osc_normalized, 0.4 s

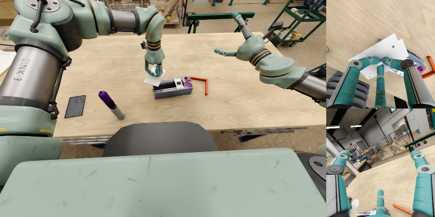R 596 -335 315, 95 31 4, 17 -43 -89, 142, tips 0 -82 146, 71 41 146, -71 41 147. L 553 13 145, 0 1 -100, 92 -40 0, 7, tips 0 12 144, 10 -6 144, -10 -6 144. Base. Camera 92 -6 572, 49 -2 -87, -5 -100 0

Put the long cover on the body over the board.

[0.000, 0.000, 0.000, 0.000, 0.000, 0.000, -1.00, 0.000, 0.000, 0.000, 0.000, 0.000, 0.000, 0.000, 0.000, 0.000, -0.014, -0.040, -0.021, -0.005, 0.001, 0.463, 1.00, 0.000, 0.000, 0.000, 0.000, 0.000, 0.000, 0.000, 0.000, 0.000, 0.000, 0.000, 0.000]
